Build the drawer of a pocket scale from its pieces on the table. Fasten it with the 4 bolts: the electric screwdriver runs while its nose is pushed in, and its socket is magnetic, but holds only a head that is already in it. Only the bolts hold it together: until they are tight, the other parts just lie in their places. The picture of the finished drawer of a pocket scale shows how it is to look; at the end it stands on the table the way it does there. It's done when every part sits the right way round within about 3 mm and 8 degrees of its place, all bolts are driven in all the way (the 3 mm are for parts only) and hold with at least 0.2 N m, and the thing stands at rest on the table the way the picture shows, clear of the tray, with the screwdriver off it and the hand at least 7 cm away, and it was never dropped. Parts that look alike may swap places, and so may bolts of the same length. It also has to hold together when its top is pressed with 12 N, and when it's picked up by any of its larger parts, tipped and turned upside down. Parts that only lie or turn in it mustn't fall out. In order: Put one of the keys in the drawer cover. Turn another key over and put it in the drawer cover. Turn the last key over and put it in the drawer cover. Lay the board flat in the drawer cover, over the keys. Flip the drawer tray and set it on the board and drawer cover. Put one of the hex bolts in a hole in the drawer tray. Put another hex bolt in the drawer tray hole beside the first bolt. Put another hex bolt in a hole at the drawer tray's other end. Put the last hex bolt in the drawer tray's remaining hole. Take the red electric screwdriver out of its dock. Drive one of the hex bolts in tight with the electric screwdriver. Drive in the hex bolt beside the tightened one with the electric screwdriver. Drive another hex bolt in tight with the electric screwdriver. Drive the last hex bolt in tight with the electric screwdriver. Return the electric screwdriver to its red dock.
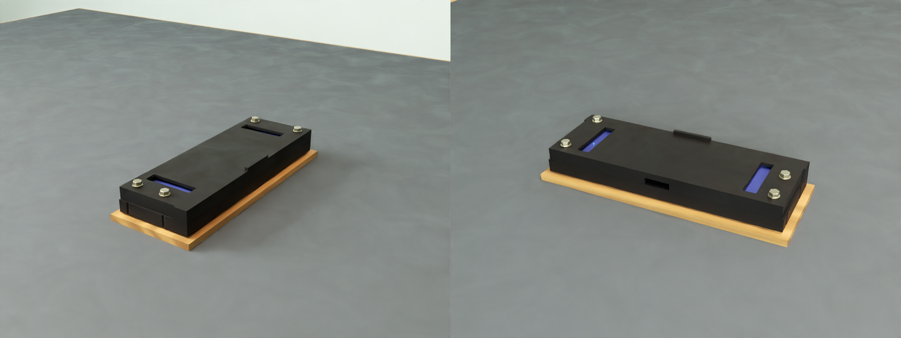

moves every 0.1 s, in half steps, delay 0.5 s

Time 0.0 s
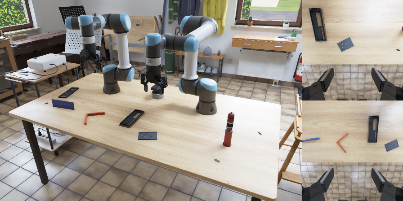C526 R409614588500600500589500454085 L502632536500600500589500455085

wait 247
L502500499500500500460
L509506495502500499460
L520514487505502497460
L536528479510504493483
L550538471513506491500
L566550463516508487500
L577560452519508485500
L577564448519508485500
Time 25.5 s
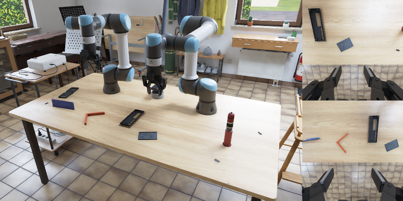C526 R409614588500600500589500454085 L504633535501600502589500454045

L574562447519508485500
L577560448519508485500
L579558449518508483500
L582560450520510483500
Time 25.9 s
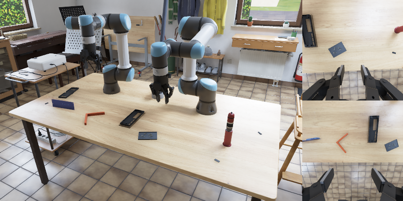C526 R409614588500600500589500454085 L517643527510599514586498449041

L580560451521510484500
L580560451519508485500
L577560452518508483500
L578562452518510483500
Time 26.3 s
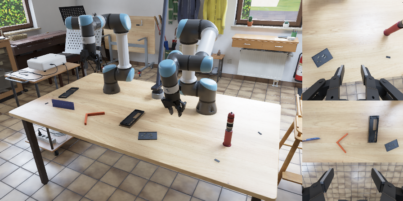C526 R409614588500600500589500454085 L534657516521594527583497444041

L578564452518510483500
L578558452518508483500
L578556452518508483500
L572554453518508486500
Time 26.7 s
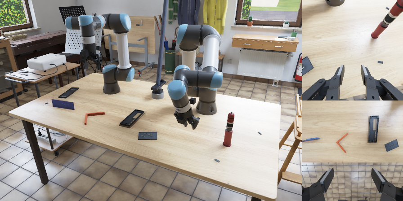C526 R409614588500600500589500454085 L549668506531587538579498439041

L563556457516508487500
L549556465512508489500
L533550478509506491500
L518536491
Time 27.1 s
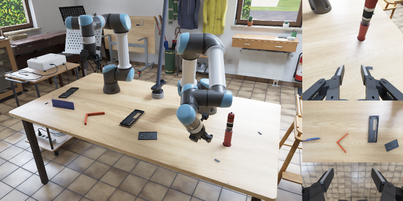C526 R409614588500600500589500454085 L567681496544576548575498434041

L505524497
hold
L498502501
hold
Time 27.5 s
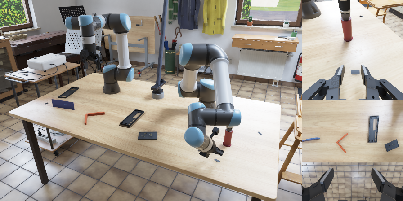C526 R409614588500600500589500454085 L580694487553566554571500430041

L500500500
hold
hold
hold
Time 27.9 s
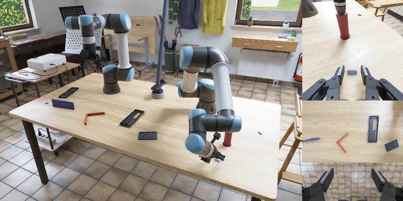C526 R409614588500600500589500454085 L581697487553565554571500429041

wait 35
L500502500
L501506502
L501508502502500499500
L500510500
L500512500
L500512500502502499500
L501512502
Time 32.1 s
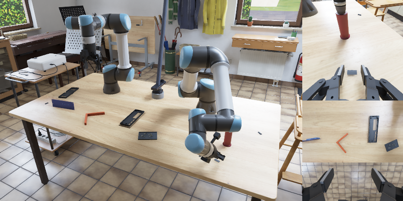C526 R409614588500600500589500454085 L581698487553566553571500429041

L502512504
L502510504
L499508503
L498508501
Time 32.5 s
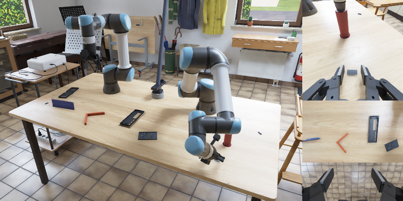C526 R409614588500600500589500454085 L581700487554565554571500429041

L499510498
L500512500
L500510500
L500508500
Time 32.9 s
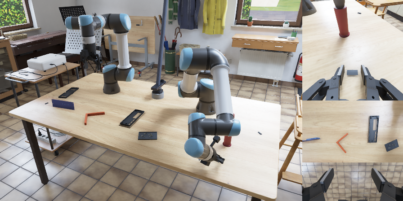C526 R409614588500600500589500454085 L581702487554564554570500429041

L500500500
hold
hold
hold
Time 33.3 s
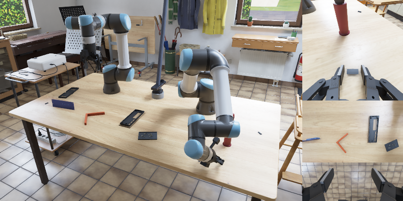C526 R409614588500600500589500454085 L581704487555564554570500429040

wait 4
L500498500500500500484
hold
L500500500
hold
hold
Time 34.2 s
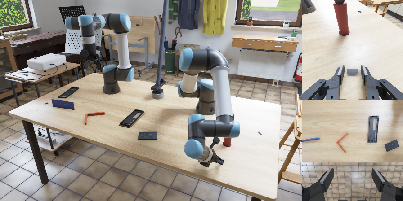C526 R409614588500600500589500454085 L581704487554564554570500429041

hold
hold
hold
hold
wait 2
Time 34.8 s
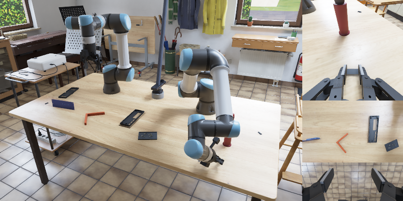C526 R409614588500600500589500454085 L581704487555564554570500429028

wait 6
R498500501500500500460 L500500500
R489506506501504497460 L500496500
R480512513500508496461 L500492500
R464522521501514493500 L501482502
R450530529502520490500 L501474502
R437542538504524486500 L501466502
R430548546504528486500 L501464502
R424552549504530486500 L493466508502496499500
R422548550503532485500 L482472517502490499500
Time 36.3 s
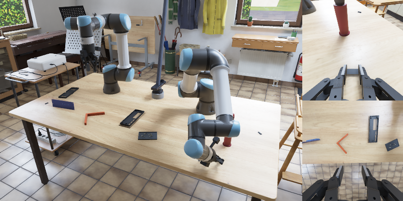C526 R407615589502600500588499452040 L581703487554564554570500429028

R420550554505532484500 L464480530502482499500
R421548556504530486500 L450486542500476500500
R420552554504530486500 L436492554501470502500
R423552552504530486500 L426496562501464502500
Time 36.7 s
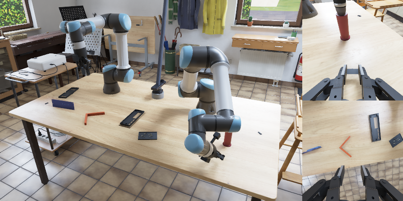C526 R394624597511599501577492437040 L581696488554565554570500429028

R422552550506530486500 L419500565501460502500
R423548543503528485500 L420500563501460502500
R425548542504528486500 L420498563501460502500
R424546545506530486500 L417500565501460502500
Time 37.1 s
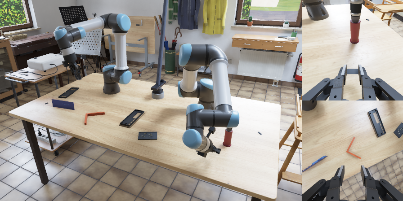C526 R375636610524597499557485419040 L572691496547564561580500440028

R421548547506532486500 L414500564501458502500
R422552546504530486500 L417502562501458502500
R423552548504530486500 L420500563501460502500
R426550548504530486500 L422500562498460501500
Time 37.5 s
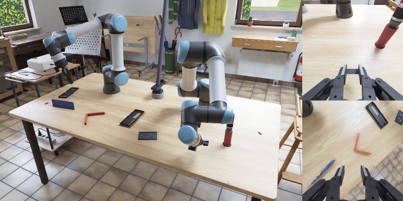C526 R358647620535593495535482408040 L555691509528564571593500464028

R424550549503530485500 L421500560498460501500
R422554548503530485500 L419500561499460503500
R419554548504530486500 L419500561499460503500
R418556550506532486500 L416500563499458503500
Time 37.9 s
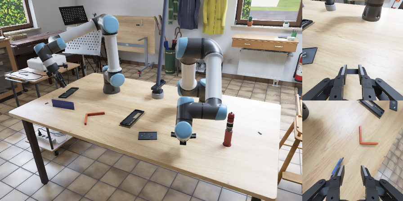C526 R341658630544589489511483402040 L537691523506564577600500492028

R419554552506530486500 L415500566498458501500
R422552553504530486500 L414498568498460501500
R423552552504530486500 L416496567499460503500
R425550551504530486500 L417496565499460503500
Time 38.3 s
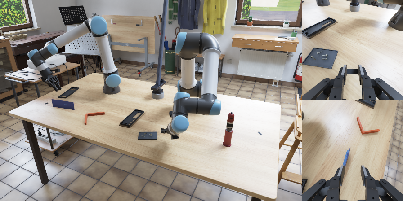C526 R324669641551584480486486402040 L520691537485564575598499520028

R429550545502528487500 L418498559499460503500
R437550538503524489500 L421500556498460501500
R454546529502518492500 L424502554498462501500
R468538521502512495500 L426502553499464503500
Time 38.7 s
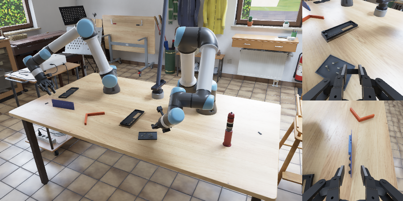C526 R306681652555579471463492408040 L501691551464564568588499548028

R485528510501506497500 L435500548499468503500
R495522503 L441500547499470503500
L450502542499474503500
R500502500 L454504538499476503500
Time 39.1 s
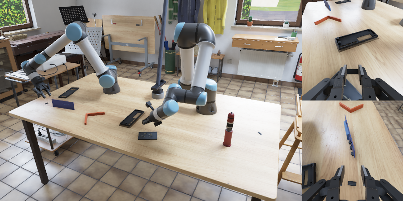C526 R293690661556574463447498415040 L486691562449565557574499568028

L463510529499480503500
L474514519499486503500
L485514510501492502500
L494512506
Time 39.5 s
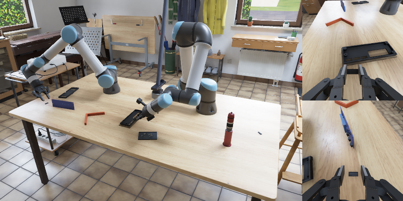C526 R289698664556573460442500419040 L470691574436565542554499584028

L499510503
hold
hold
hold
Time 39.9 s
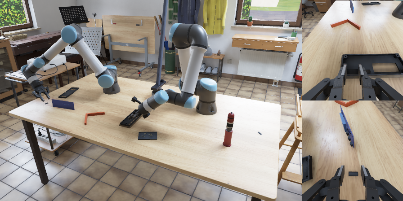C526 R289698664556573460442500419040 L463693579432565533544500590028

hold
hold
hold
hold
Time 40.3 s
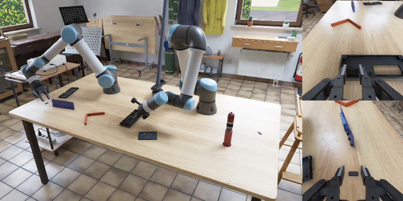C526 R289698664556573460442500419040 L463695580431564533543500590028

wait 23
L497502499
L497504499
L499508498
L499514498499500503500
L497516499
L497516499
L498516501
L499512503
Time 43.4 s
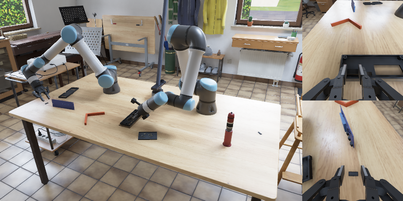C526 R289698664556573460442500419040 L462696580431565533543500590028

L501508502
L500506500
hold
L500500500500500500514
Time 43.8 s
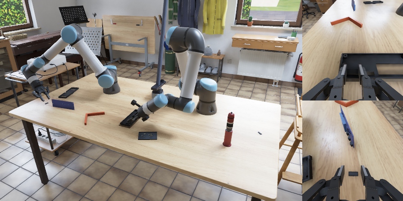C526 R289698664556573460442500419040 L462699579430564533543500590028

L500500500
hold
hold
hold
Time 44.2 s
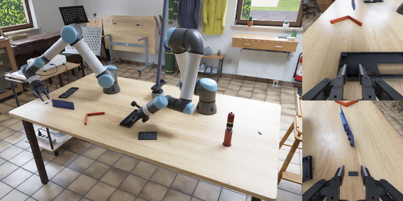C526 R289698664556573460442500419040 L462701580430564533543501590028

hold
hold
hold
hold
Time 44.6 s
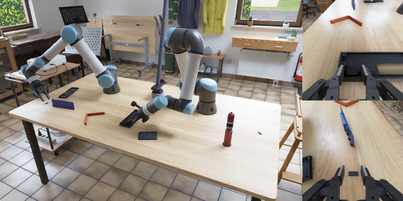C526 R289698664556573460442500419040 L462701580430564532543501590042

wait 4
L501498502496500502500
L501498502489500506500
L501498502482500509500
L500498500481500510500
L497496495484500508500
L497498490
L492500481498500501500
L486502469
L487500471
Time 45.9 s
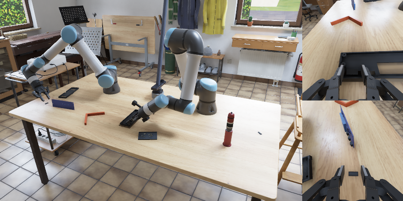C526 R289698664556573460442500419040 L462700580427563527542511590042

hold
L499496498
L501492502
L503484505
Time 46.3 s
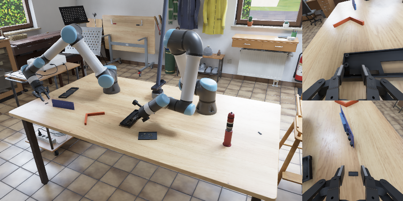C526 R289698664556573460442500419040 L461700577426563523542517589042

L505476509
L506472511
L504470512
L503476510
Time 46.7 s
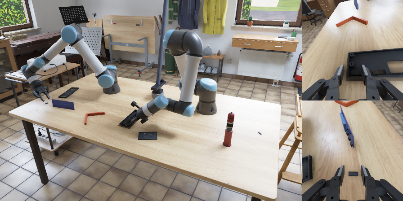C526 R289698664556573460442500419040 L460699574426563523542517589042

L503484505
hold
L500498500
hold
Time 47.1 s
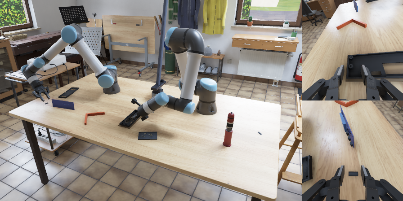C526 R289698664556573460442500419040 L461694576426563523542517589042

hold
hold
hold
hold
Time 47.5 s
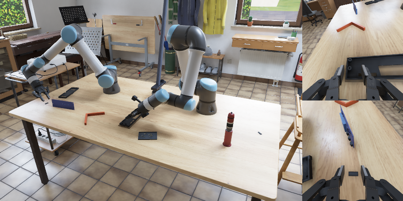C526 R289698664556573460442500419040 L461691577426563523542517589042

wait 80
R500500500500500500503
R499502498
R497506499499502498497
R496512500498502496500
R496514502496500497500
R496514500496500497500
R497510499
hold
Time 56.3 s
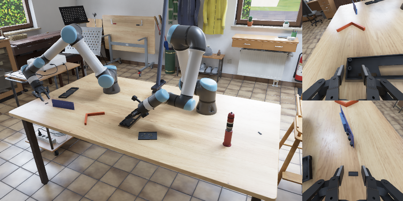C526 R289698664556573460442500419043 L461691577426563523542517589042

R500502500
hold
hold
hold
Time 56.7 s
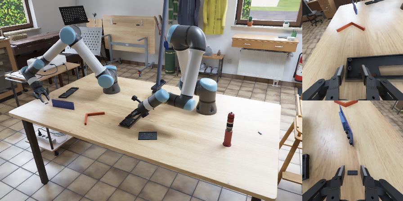C526 R288701664557571458441500419038 L461691577426563523542517589042

hold
hold
hold
R500504500
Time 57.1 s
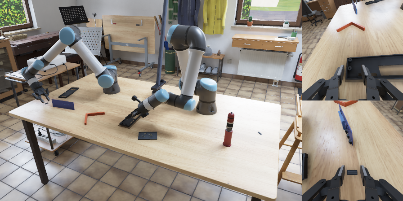C526 R288701664557571458441500419038 L461691577426563523542517589042

R500506500
R500508500
R500508500
R500508500
R499508498
R499508498
R500508500
R500500500
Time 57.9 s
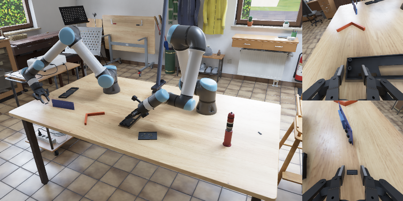C526 R288702664557571458441500419038 L461691577426563523542517589042

hold
hold
hold
hold
